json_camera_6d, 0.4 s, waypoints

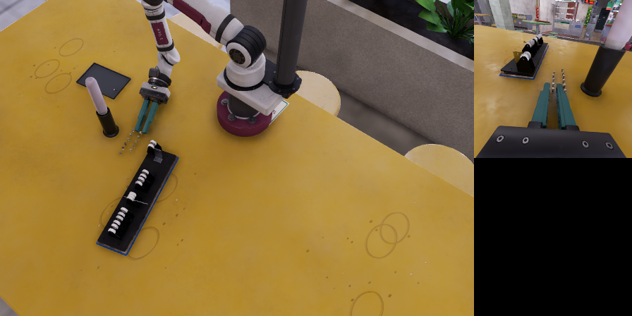R -285 -88 1337, -30 93 -21, -95 -27 16, 13. Camera 1875, 0 -52 -85
{"arm": {"position": [-0.285, -0.088, 1.337], "rotation": [-0.095, -0.245, -0.965, -0.949, -0.269, 0.162], "gripper": 0.013}}

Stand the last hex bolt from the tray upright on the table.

{"arm": {"position": [-0.276, -0.121, 1.311], "rotation": [0.043, -0.184, -0.982, -0.969, -0.249, 0.004], "gripper": 0.013}}
